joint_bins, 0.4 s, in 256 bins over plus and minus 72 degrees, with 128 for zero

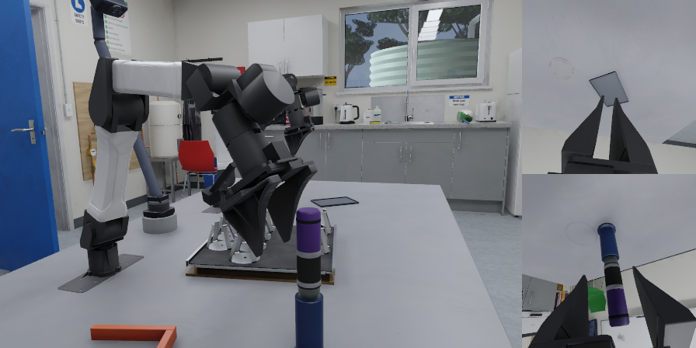R joints -17 20 77 50 90 0, 497 -435 156, 52 -16 -84, 30 96 0, 66. L joints -26 -3 91 79 84 -25, 298 415 187, 24 0 -97, 0 100 0, 15. Camera 672 -941 344, -34 93 -16, 94 34 -3

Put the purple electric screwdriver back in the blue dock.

128 126 130 128 128 128 224 128 128 128 128 128 128 53
